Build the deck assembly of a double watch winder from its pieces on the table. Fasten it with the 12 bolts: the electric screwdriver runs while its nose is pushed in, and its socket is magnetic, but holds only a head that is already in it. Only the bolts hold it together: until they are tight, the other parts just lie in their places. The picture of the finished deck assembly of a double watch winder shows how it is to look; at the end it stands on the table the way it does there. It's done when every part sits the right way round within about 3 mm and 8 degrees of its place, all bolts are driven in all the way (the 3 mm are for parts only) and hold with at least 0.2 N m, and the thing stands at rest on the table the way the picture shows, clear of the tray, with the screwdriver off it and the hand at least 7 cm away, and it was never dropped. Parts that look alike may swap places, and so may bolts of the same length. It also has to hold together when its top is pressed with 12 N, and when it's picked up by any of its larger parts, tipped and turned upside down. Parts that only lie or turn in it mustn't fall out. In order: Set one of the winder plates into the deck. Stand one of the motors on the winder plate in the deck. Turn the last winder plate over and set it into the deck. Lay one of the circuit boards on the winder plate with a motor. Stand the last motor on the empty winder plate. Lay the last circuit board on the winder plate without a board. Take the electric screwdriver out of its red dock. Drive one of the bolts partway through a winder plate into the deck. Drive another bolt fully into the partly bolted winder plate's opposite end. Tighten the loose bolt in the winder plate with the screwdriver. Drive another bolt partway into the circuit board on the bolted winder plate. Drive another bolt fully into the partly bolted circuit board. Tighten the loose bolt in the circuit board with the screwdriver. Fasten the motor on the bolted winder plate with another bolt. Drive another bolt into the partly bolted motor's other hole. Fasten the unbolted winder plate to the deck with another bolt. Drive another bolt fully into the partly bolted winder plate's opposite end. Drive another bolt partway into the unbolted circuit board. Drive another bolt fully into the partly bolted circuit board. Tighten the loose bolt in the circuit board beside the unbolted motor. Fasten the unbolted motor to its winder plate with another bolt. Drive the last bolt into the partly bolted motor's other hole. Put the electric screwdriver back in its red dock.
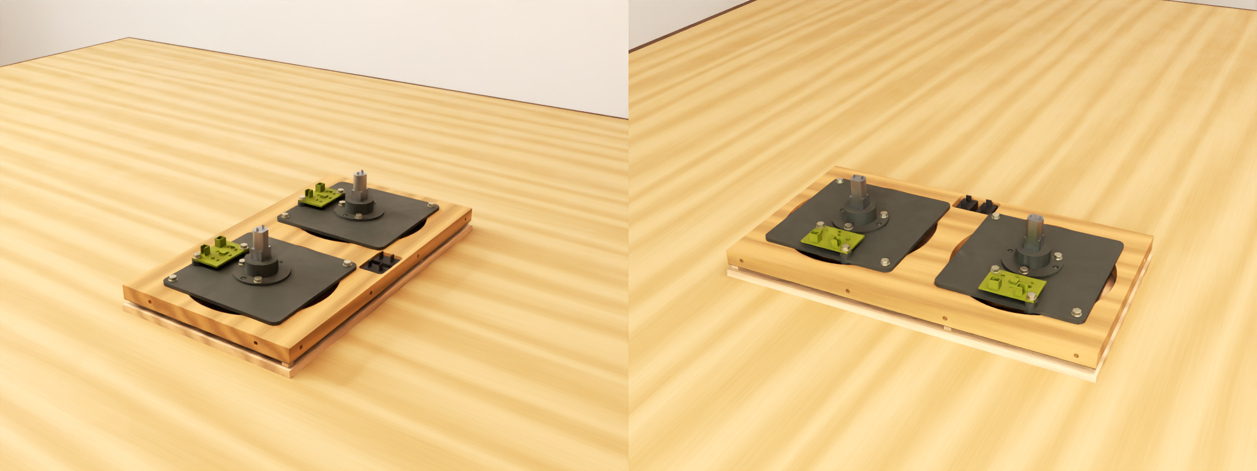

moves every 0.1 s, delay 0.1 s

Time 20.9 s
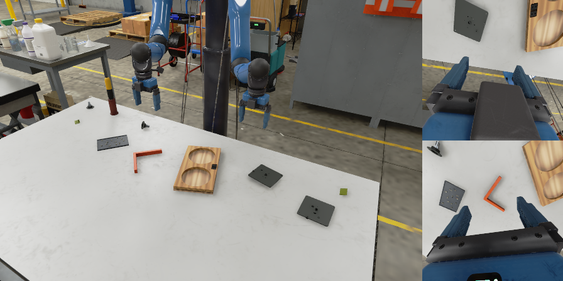C534 R433639521500600500588500452094e436595600 L545647499500600500412499548094e537614575

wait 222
L497501501500500500495
L488507504500498500500
L477514507500496500487
L469520510500495500500
L464524511500495500483
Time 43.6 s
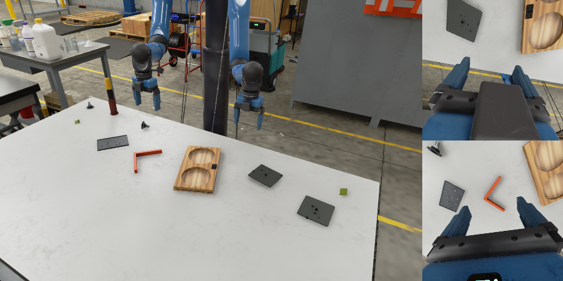C534 R433639521500600500588500452094e436595600 L538651501500600501411500545083e535615577

L462526512500495500500
L462526512500494500493
L462526513500494501500
L463526513500494501493
L465523511500494501500
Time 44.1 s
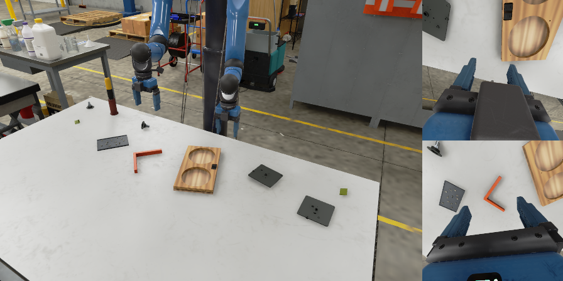C534 R433639521500600500588500452094e436595600 L517666508500600501406500535060e529618586

L468521509500495500497
L475516506500497500500
L484511504500498501500
L492505502
hold
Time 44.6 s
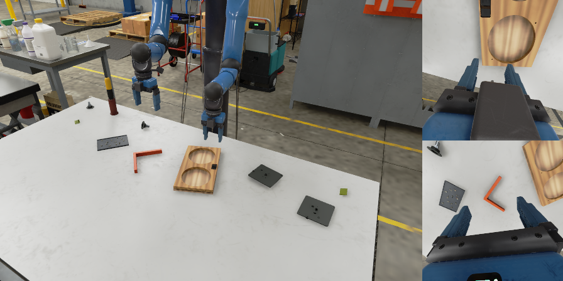C534 R433639521500600500588500452094e436595600 L503675512500600501404500528056e526618588

hold
hold
hold
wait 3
B500505500
B501514500
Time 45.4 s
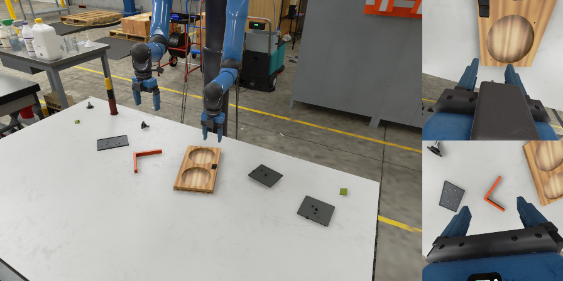C534 R433639521500600500588500452094e437595599 L503675512499600501404499528056e526618588

B502525500
B502534500
B503541500
B503547500
B504552499
